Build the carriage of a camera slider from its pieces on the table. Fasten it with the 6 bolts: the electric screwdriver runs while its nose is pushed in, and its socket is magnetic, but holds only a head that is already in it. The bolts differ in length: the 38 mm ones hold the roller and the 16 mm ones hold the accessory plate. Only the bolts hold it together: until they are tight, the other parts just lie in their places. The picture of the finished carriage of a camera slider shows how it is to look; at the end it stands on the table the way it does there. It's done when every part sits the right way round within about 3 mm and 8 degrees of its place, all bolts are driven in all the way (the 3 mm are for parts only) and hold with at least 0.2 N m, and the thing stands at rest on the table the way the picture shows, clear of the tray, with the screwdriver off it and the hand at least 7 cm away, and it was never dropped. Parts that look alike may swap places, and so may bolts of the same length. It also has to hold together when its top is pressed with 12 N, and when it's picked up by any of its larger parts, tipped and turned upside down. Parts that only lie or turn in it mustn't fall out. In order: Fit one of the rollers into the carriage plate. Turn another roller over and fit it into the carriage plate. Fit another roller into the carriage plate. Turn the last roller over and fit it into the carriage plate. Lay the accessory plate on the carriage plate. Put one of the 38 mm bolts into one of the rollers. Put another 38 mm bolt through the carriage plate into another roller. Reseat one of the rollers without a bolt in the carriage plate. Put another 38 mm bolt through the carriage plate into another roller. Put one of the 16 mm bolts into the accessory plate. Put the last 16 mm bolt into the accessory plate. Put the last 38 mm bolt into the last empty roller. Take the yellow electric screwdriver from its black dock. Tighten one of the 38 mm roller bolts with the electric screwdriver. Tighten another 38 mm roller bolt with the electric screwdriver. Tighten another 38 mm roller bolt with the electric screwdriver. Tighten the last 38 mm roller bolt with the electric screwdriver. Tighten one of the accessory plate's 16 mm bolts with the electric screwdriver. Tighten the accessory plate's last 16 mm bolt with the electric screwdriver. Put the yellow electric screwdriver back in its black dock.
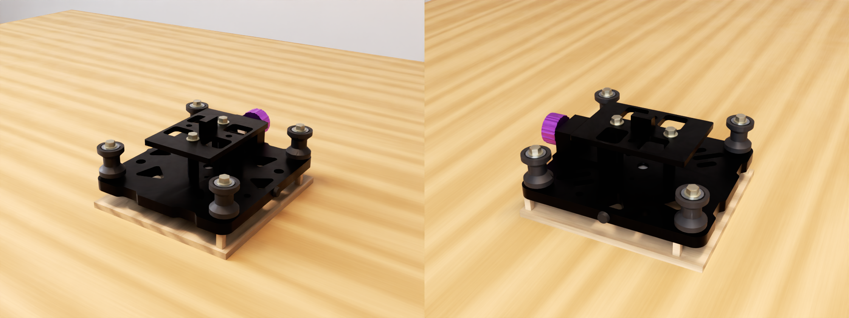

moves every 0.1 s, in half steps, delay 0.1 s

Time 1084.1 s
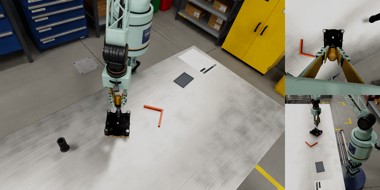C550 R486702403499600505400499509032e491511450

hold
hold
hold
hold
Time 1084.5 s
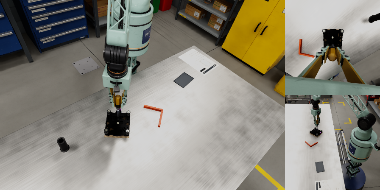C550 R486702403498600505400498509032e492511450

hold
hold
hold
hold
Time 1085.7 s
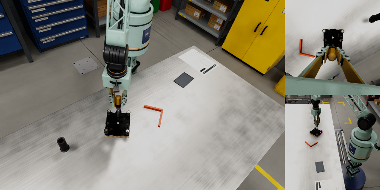C550 R486702403499600505400498509032e491511450

hold
hold
hold
hold
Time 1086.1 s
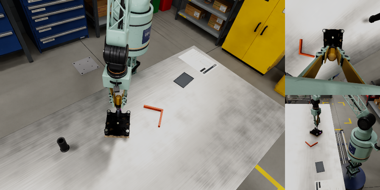C550 R486702403499600505400498509032e492511450

hold
hold
hold
hold
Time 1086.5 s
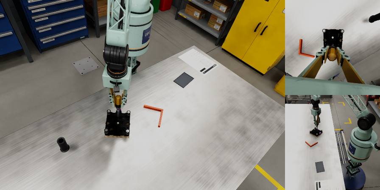C550 R486702403499600505400498509032e492511450

hold
hold
hold
hold
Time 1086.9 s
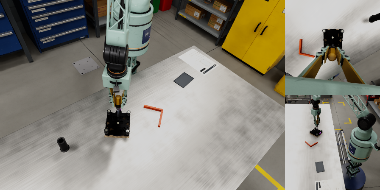C550 R487702403499600505400498509032e492511450

hold
hold
hold
hold
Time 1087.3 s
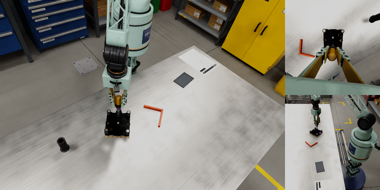C550 R486702403499600505400498509032e492511450

hold
hold
hold
hold
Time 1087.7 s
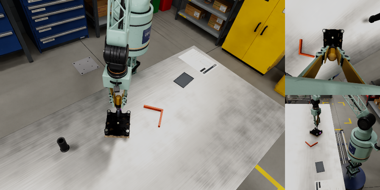C550 R486702403498600505400498509032e492511450

hold
hold
hold
R501506502
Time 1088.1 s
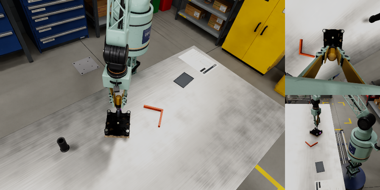C550 R486702403499600505400498509032e492511450

R501504502
hold
hold
hold
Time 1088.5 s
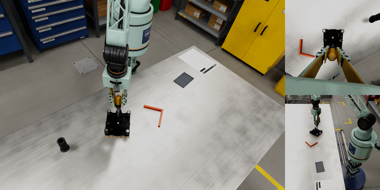C550 R487702403499600505400498509032e492511450

hold
hold
hold
hold
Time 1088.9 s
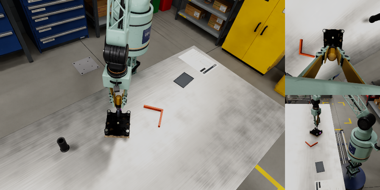C550 R486702403499600505400498509032e492511450

hold
hold
hold
hold
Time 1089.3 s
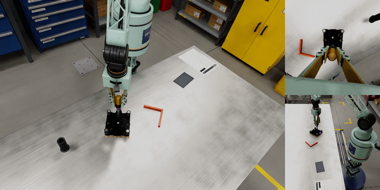C550 R487702403499600505400498509032e492511450

hold
hold
hold
hold
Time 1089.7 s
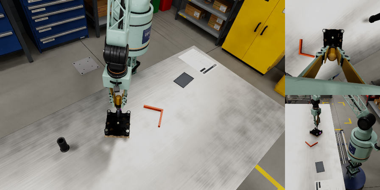C550 R486702403499600505400498509032e492511450

hold
hold
hold
hold
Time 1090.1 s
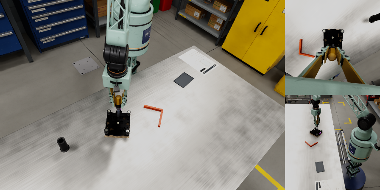C550 R486702403499600505400498509032e492511450

hold
hold
hold
hold
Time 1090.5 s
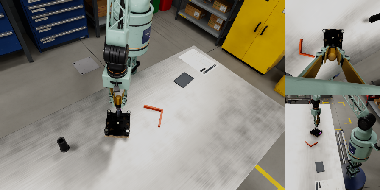C550 R487702403499600505400498509032e492511450

hold
hold
hold
hold
